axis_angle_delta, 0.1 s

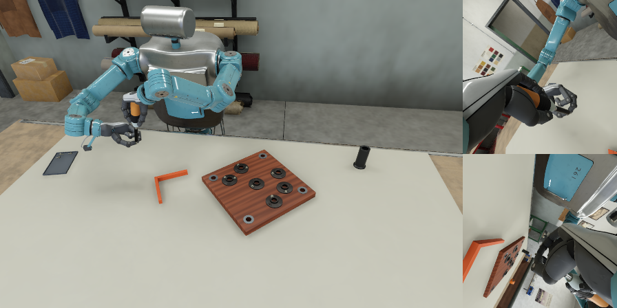R 579 -34 924, 32 87 -37, -94 35 0, 0, tips 19 40 106, 19 54 108, 6 45 65. L 584 -19 1031, 4 -29 -96, 35 90 -26, 21, tips 15 -23 124, 24 -61 125, 7 -57 125. Base. Camera 1351 481 1550, -76 -16 -63, -18 98 -3

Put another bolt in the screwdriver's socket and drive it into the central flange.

right position: 0.0 0.0 0.1; thumb: 0.0 0.2 0.0; index: 0.0 -0.2 -0.1; middle: 0.0 0.0 0.1
left position: -0.1 -0.1 0.0; rotation: 0.11 -0.21 -0.97 2.1; gripper: 0.7; thumb: 0.1 -1.2 -0.2; index: -0.1 0.6 -0.2; middle: 0.0 0.3 -0.1
